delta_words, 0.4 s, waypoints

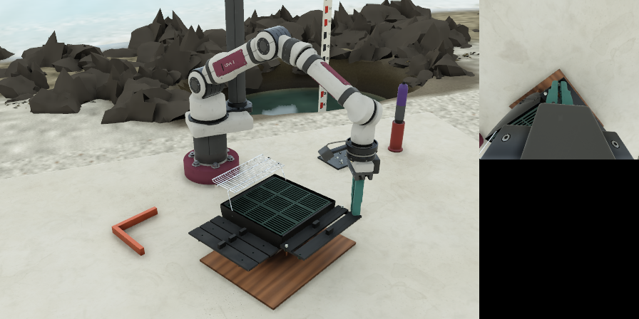R 252 669 998, 0 100 0, 5 0 -100, 5. Camera 773, -1 47 88, 100 3 0

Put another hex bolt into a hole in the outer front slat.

R down 2 away 1 cw 49 close 5
